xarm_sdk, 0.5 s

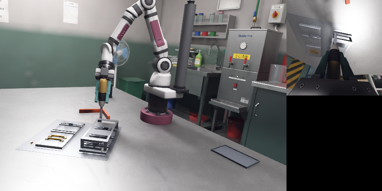R 323 12 130, 26 42 -87, -85 52 -1, 33. Camera 711 862 376, -57 -79 -22, -82 56 10
arm.set_servo_cartesian([322.9, 11.8, 130.4, -179.3, 29.5, -120.9])
arm.set_gripper_position(355)

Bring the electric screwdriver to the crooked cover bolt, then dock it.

arm.set_servo_cartesian([323.2, 11.7, 136.3, -179.3, 29.4, -120.9])
arm.set_gripper_position(0)
